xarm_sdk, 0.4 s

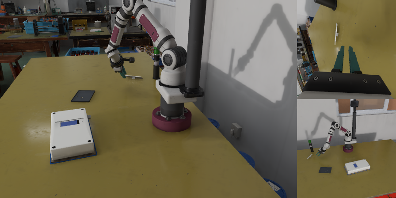R 140 -470 836, -31 -62 -72, 26 67 -69, 14. Camera 314 918 1303, -20 -89 -41, -97 22 0
arm.set_servo_cartesian([140.3, -470.1, 836.0, -136.1, -2.6, 156.2])
arm.set_gripper_position(148)

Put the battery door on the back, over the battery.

arm.set_servo_cartesian([88.6, -551.2, 832.5, -127.0, -0.5, 150.7])
